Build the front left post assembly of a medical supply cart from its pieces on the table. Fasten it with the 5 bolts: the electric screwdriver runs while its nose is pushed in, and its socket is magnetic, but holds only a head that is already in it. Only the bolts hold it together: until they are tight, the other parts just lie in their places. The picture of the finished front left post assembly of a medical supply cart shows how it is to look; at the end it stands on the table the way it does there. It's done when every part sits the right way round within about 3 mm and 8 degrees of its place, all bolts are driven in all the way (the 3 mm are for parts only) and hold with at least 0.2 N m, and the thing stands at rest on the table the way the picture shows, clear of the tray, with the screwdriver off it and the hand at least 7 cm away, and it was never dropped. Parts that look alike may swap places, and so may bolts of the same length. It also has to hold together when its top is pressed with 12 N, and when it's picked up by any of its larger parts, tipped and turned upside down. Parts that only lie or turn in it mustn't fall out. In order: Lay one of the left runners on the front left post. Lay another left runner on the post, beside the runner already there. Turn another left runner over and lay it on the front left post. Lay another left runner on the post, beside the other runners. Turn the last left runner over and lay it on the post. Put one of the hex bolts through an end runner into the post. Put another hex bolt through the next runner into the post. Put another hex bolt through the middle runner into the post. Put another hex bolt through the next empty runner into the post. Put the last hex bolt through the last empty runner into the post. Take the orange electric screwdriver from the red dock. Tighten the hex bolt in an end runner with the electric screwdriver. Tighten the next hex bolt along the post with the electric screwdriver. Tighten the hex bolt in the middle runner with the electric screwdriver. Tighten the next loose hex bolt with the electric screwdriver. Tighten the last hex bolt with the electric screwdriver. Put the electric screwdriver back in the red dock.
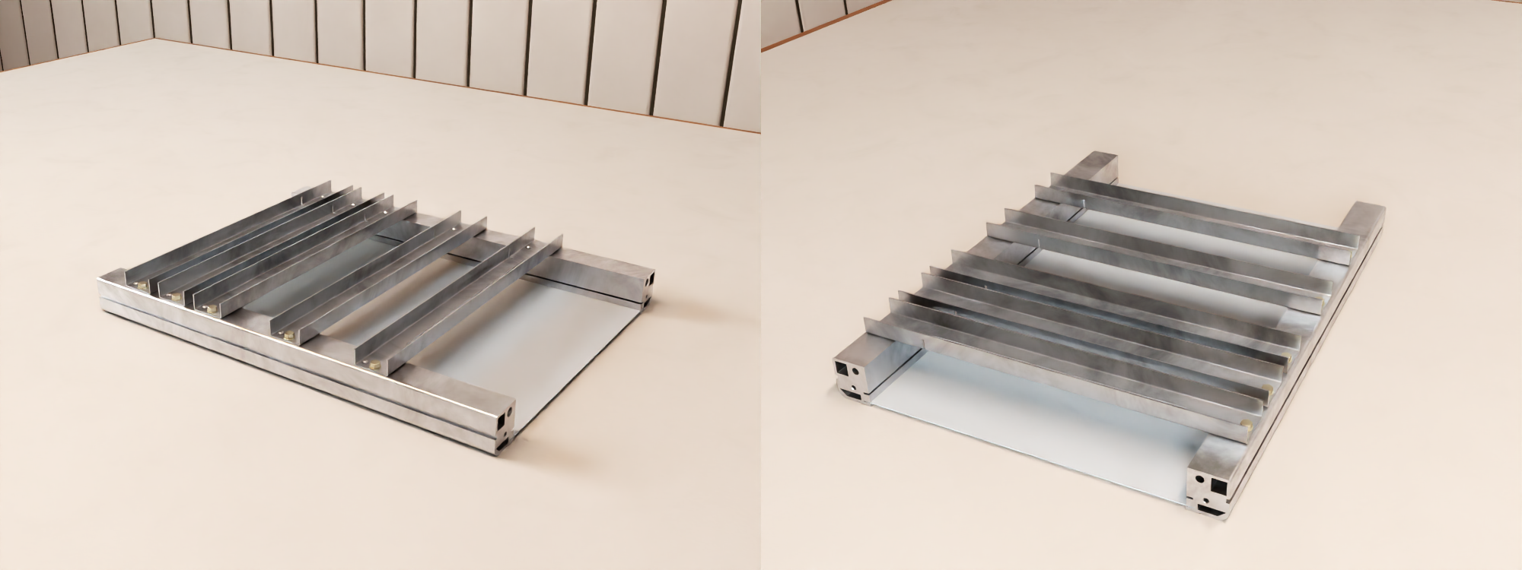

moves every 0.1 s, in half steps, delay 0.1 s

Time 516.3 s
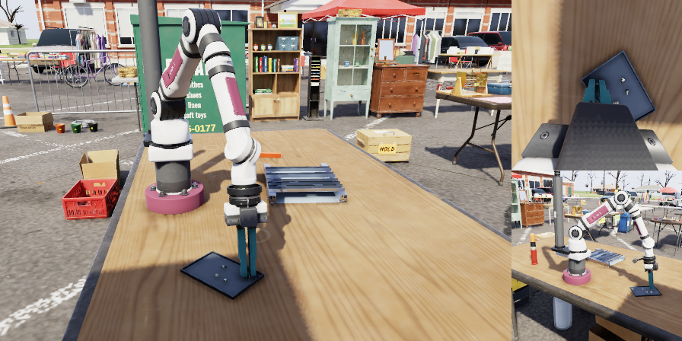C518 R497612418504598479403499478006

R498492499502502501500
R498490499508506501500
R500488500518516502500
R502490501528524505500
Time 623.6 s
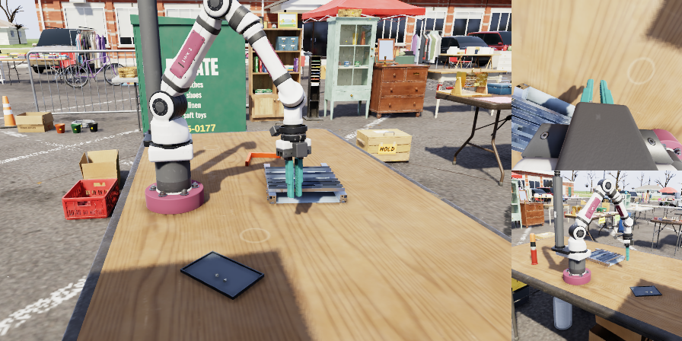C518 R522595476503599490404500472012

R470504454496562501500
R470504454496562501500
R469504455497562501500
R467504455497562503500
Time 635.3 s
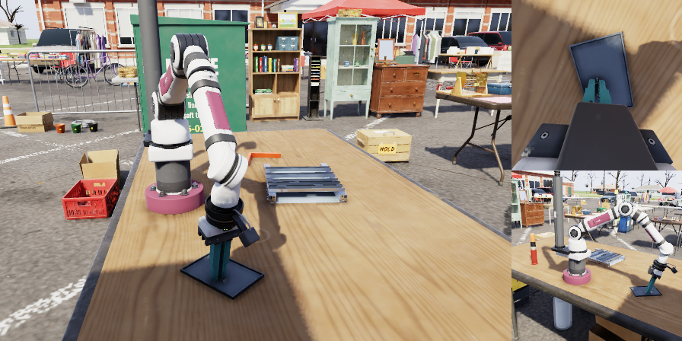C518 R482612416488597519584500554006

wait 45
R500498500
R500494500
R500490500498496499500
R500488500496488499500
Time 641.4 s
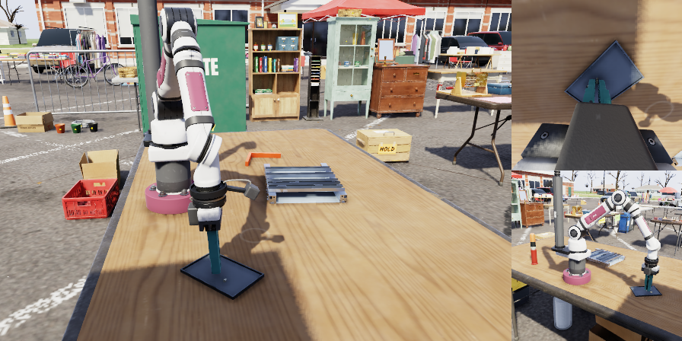C518 R481609417508600502485499599006

R498500499505440485500
R498500499505440485500
R500498500507440486500
R498498499509440486500
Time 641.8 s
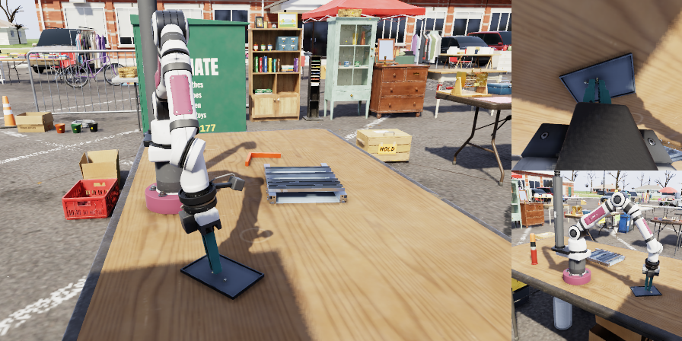C518 R481608417517598514440499580006

R498498499511440487500
R497500501512438489500
R499500502513440492500
R497498501513440492500
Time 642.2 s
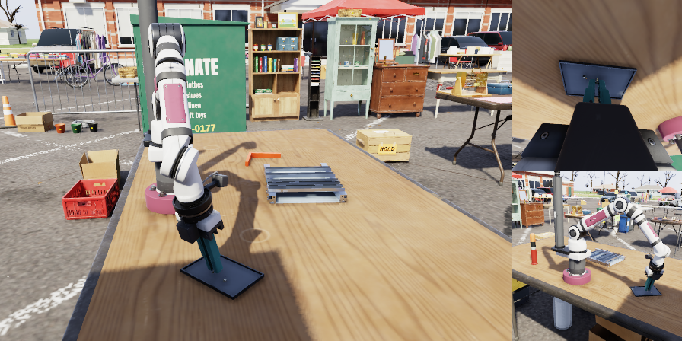C518 R480608417516595528414499551006

R498498499515440493500
R500500500515440494500
R500502500516440497500
R500500500515440499500
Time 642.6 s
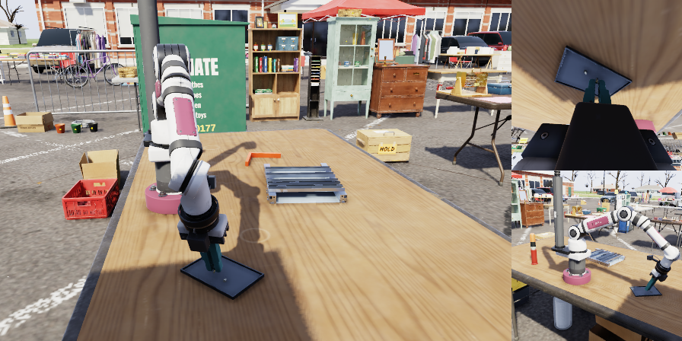C518 R480608416504590544400500509006

R499500502515442501500
R499502502516440501500
R499502502516440503500
R499502502515440505500
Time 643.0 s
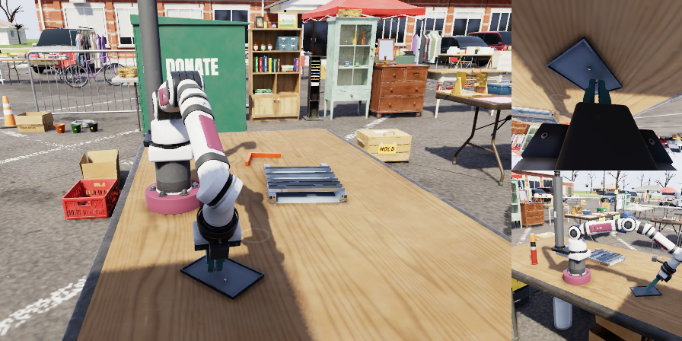C518 R480608416482584551406501467006

R500502500514440509500
R500502500514440509500
R499502502513440511500
R499500502511440512500
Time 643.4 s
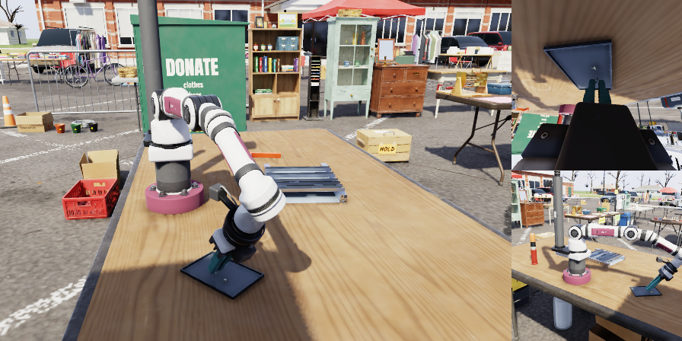C518 R480608416456578545429501430006

R498500499510440514500
R498500499508440513500
R500500500507440515500
R502498501506440515500
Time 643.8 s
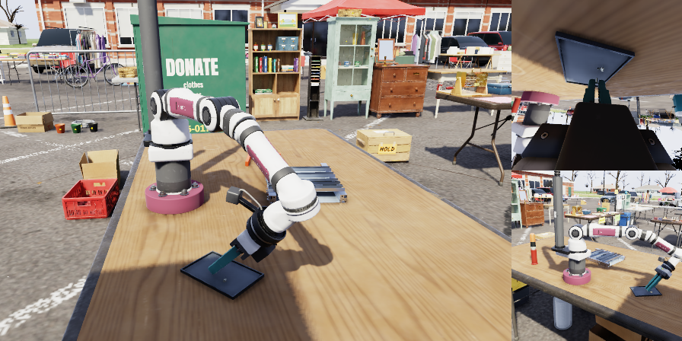C518 R480608416433569525465501406006

R500500500503440516500
R500502500501440515500
R499500502501440515500
R499500502499440516500
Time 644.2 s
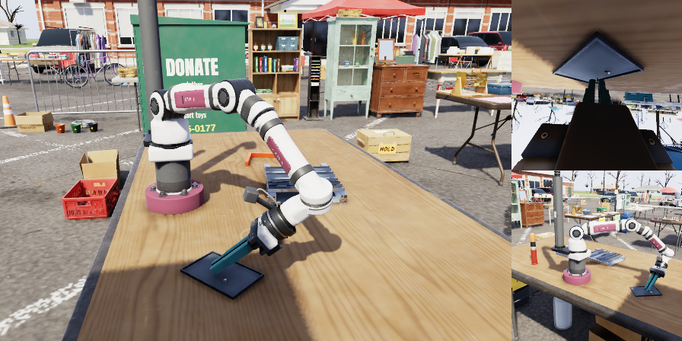C518 R480608417421561493509501400006

R499500502497442516500
R502500501495442515500
R500500500495448513500
R499504502494456511500
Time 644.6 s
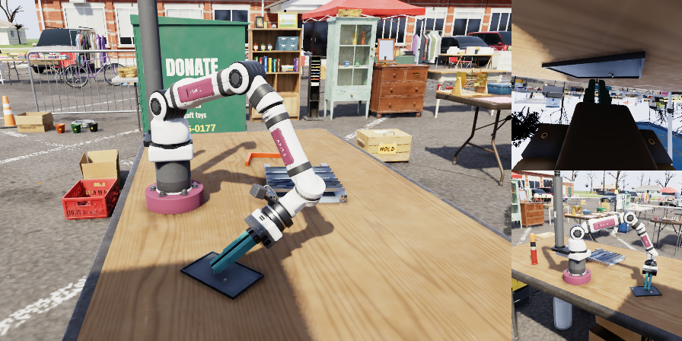C518 R480608417425551458549501413006

R497506501495470507500
R499506502499484504500
hold
hold
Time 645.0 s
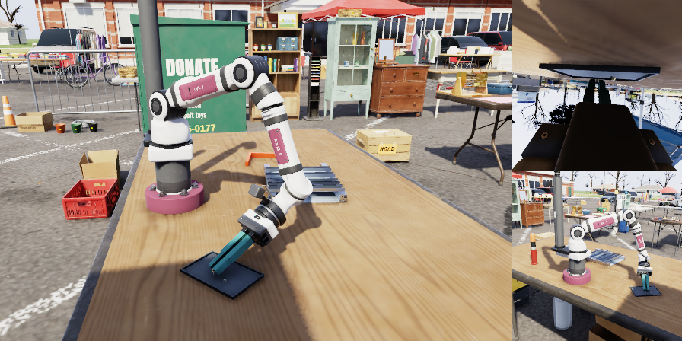C518 R480609417431548446562501421006

hold
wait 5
R501502498
R501504498
R500504500
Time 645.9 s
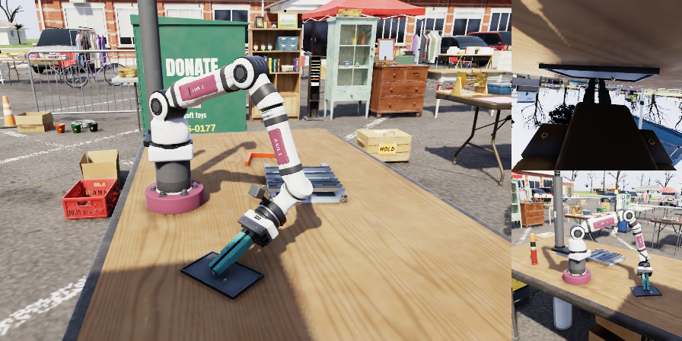C518 R480610417430548447561501421006

R500504500
R500506500
R500506500
R500500500
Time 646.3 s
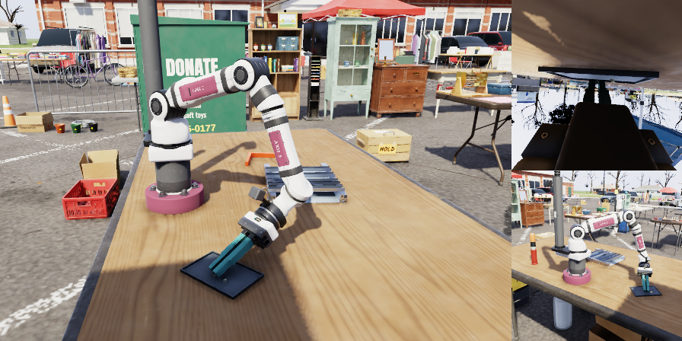C518 R480611417430547446561501421006

hold
hold
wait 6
R500500500500500500514
R500500500500500500511
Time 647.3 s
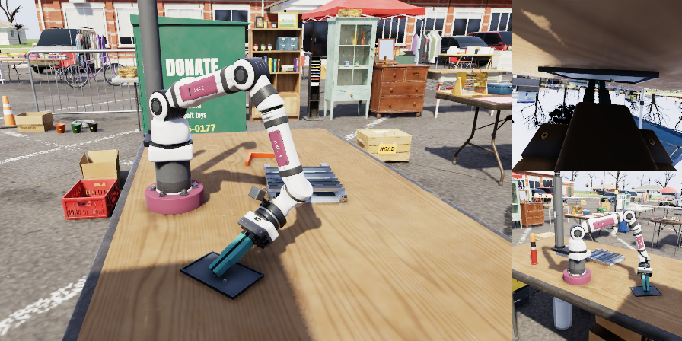C518 R480610417430548447561501421006

hold
hold
R500500500505500493500
R500500500512500483500
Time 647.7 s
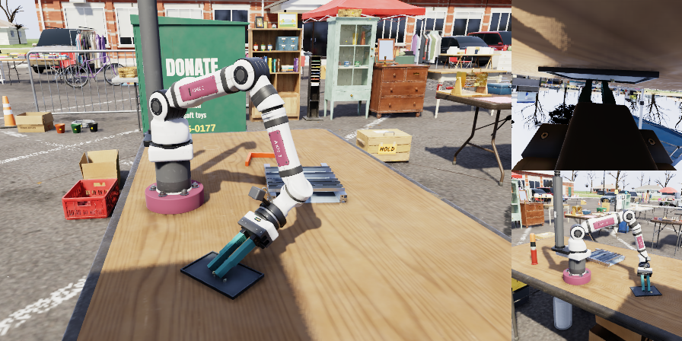C518 R480611417431548447561501421017

R500500500520500473500
R500502500527500465500
R502502501533500459500
R502502501537500455500
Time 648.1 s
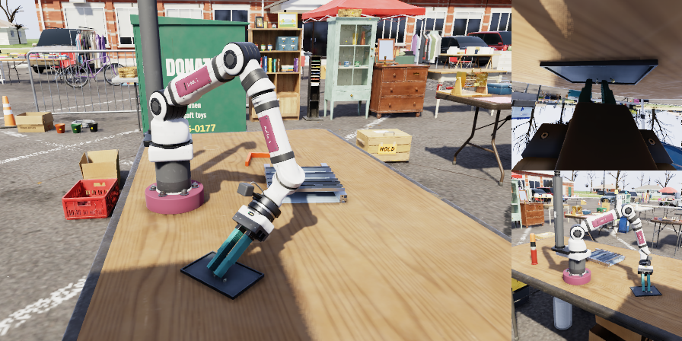C518 R480611417443570456562501421017

R499502502537500454500
R499500502535500453500
R500500500535500453500
R501500498534500457500
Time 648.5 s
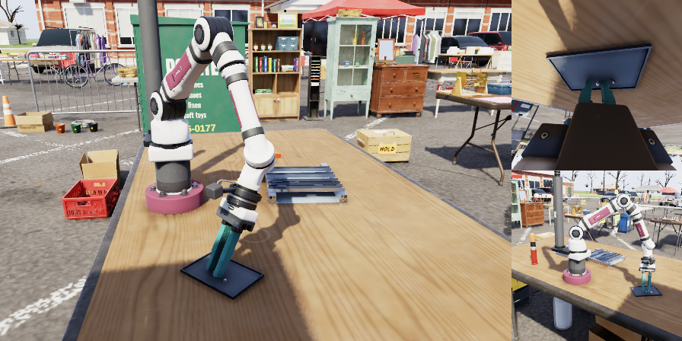C518 R480611417471593478562501421017

R503500499530500462500
R503500499524500466500
R502502501519500475500
hold
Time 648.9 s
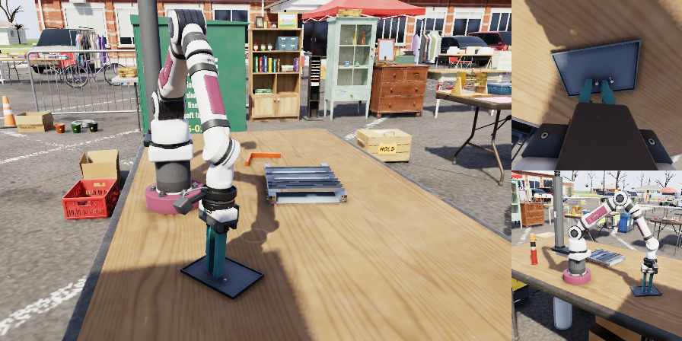C518 R480611417498600499562501422017

hold
hold
hold
hold
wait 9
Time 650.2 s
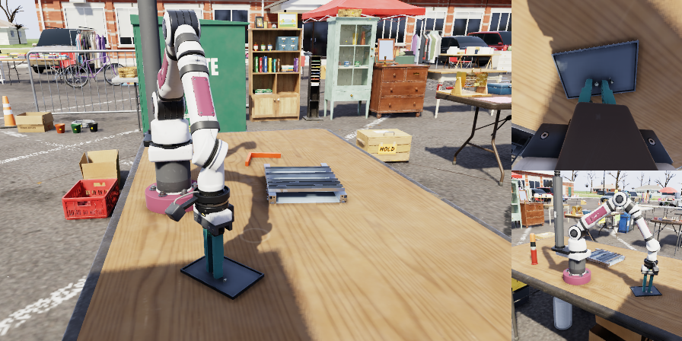C518 R480611417499600501562501422017

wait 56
R500498500500500500483
hold
R500500500
hold
hold
hold
hold
hold
hold
hold
hold
hold
hold
hold
hold
hold
hold
hold
hold
hold
hold
hold
hold
hold
hold
hold
hold
hold
R500498500
R500492500
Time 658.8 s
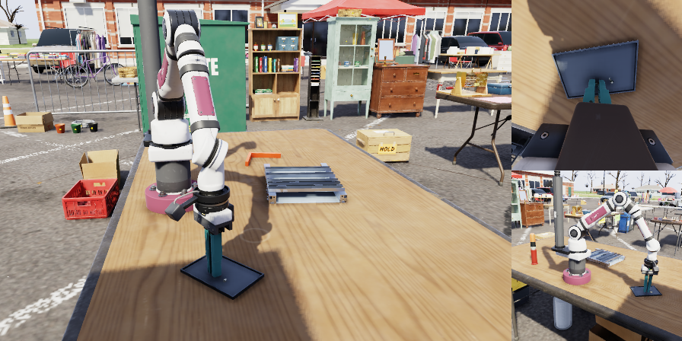C518 R480611417499600501562501422006

R501482503
R508474513500498500500
R516470529500494500500
R530470548500490500500
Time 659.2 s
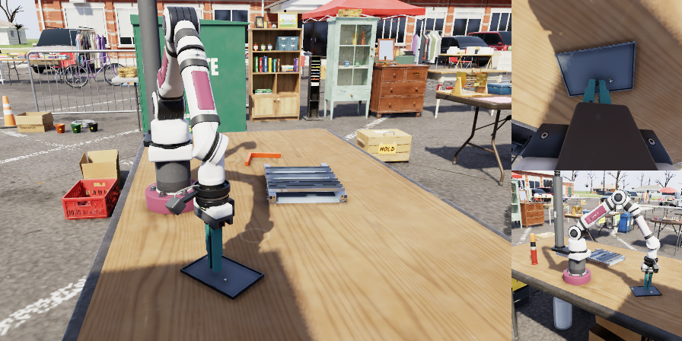C518 R481607419499600500563501422006

R540474567503488499500
R550480581503484499500
R554484588503482499500
R558484590503482499500
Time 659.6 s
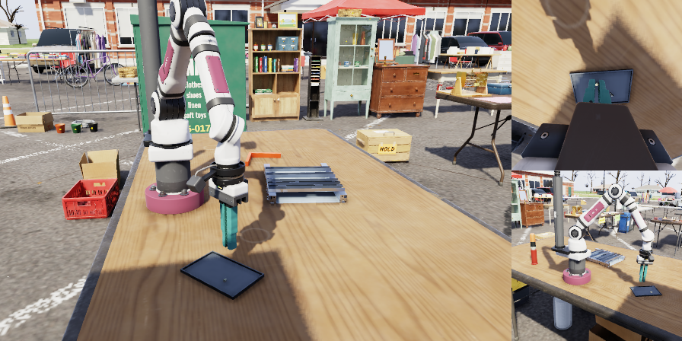C518 R491601436499600499572500430006

R558484590503482499500
R558488590503482499500
R559490588503482499500
R560492590503482499500
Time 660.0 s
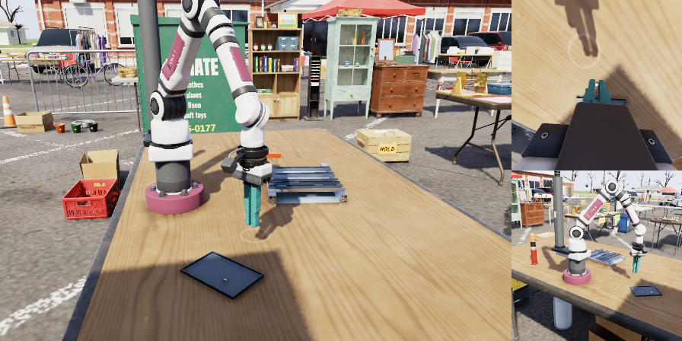C518 R502599452499600499579500439006

R561492593504482499500
R561494593504482499500
R559494592503482499500
R559492592503482499500
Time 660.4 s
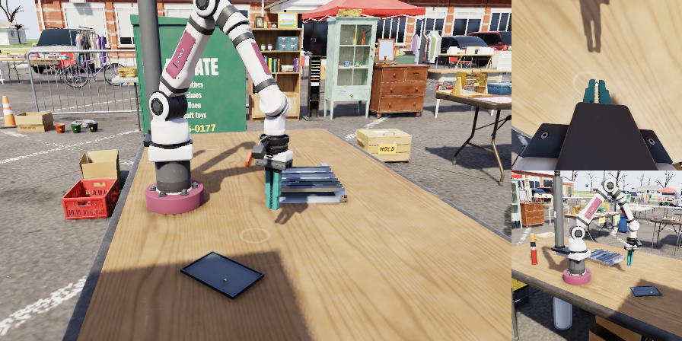C518 R514597471498600499586501450006

R559492592503482497500
R558494594503480497500
R558498596504480499500
R558500596504482499500
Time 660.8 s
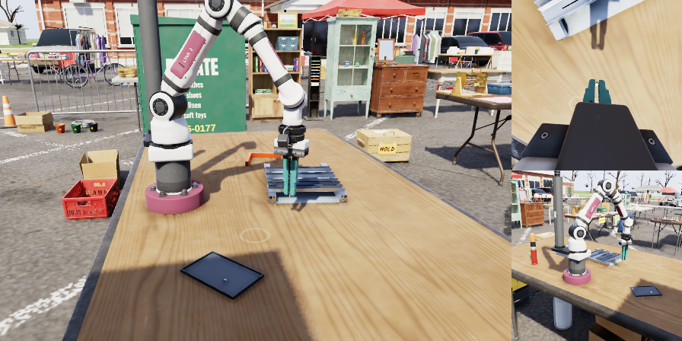C518 R526595490499600498592501462006

R558500594503482499500
R557500592503482499500
R560500590503482499500
R562504591503482497500
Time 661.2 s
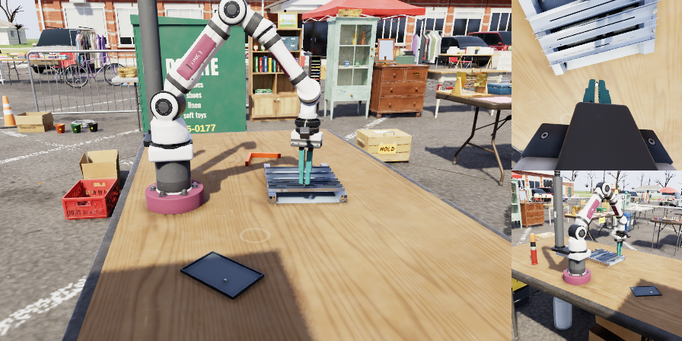C518 R538595510498600499597501474006

R562506591503480497500
R559506592503480499500
R561506593503482499500
R560508595503482499500
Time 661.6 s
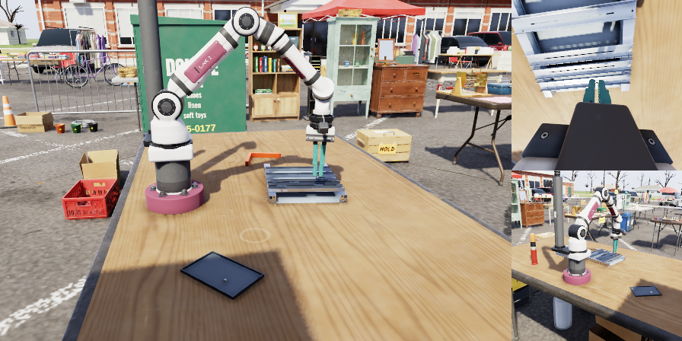C518 R550596529498600499599502488006

R559510592503482497500
R553514586503484497500
R545516573503486499500
R530520553503490499500
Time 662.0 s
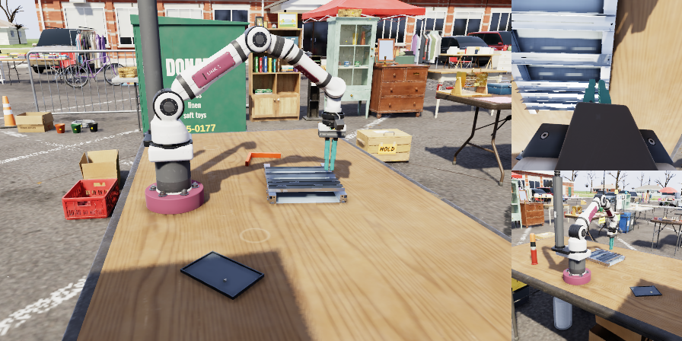C518 R561599547498600499600502499006

R518524534501494498500
R509522518501496498500
R504516508501498498500
hold
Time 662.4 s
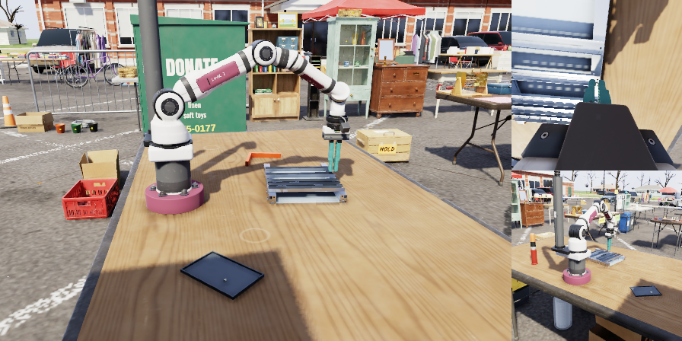C518 R564603554499600499600501504006

hold
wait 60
R500502500
R500504500
R501506498
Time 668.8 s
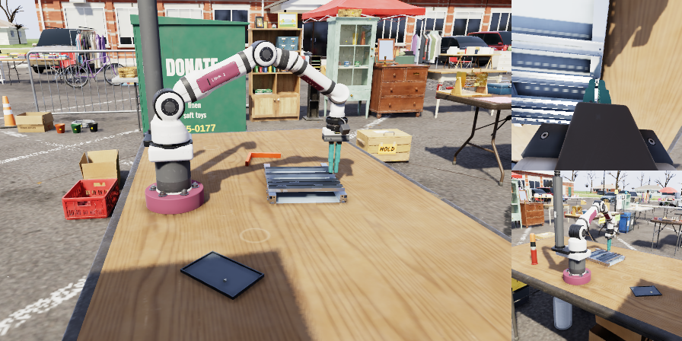C518 R564604554499600499600501504006

R501506498
R500506500
R500506500
R500504500
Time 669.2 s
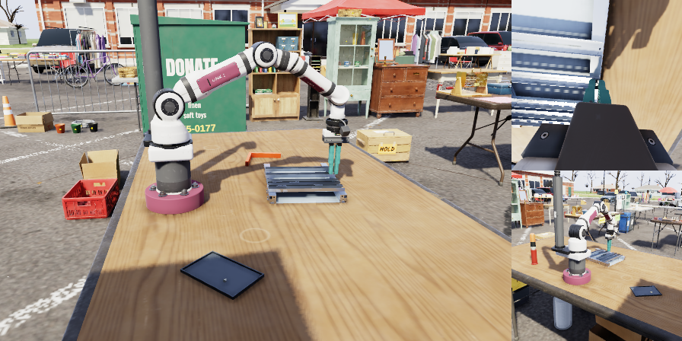C518 R564605553499600499600501504006

R500504500
R502504501
R502504501
R500504500
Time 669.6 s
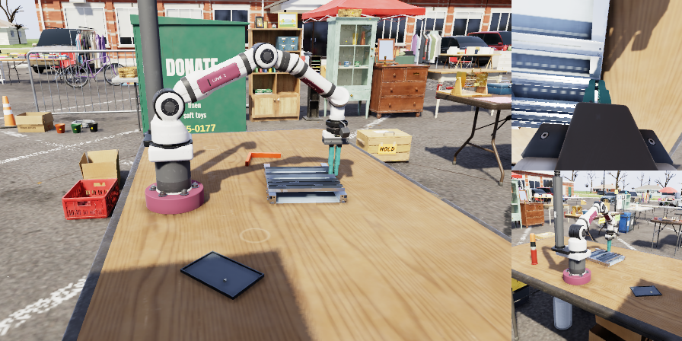C518 R565606553499600499600501504006

R500506500
R502508501
R500500500
hold
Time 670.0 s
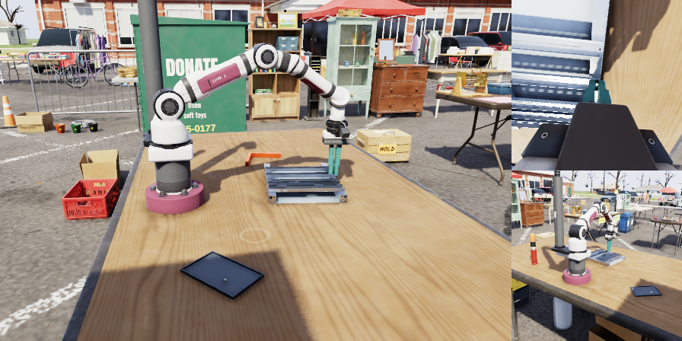C518 R564606553499600499600501504006

hold
hold
hold
hold
hold
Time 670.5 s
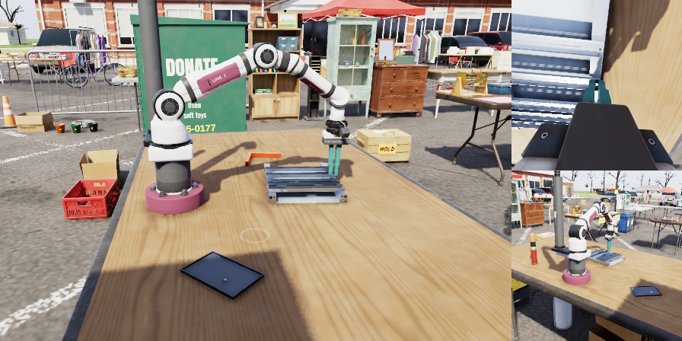C518 R564606553499600499600501504006

hold
hold
hold
hold
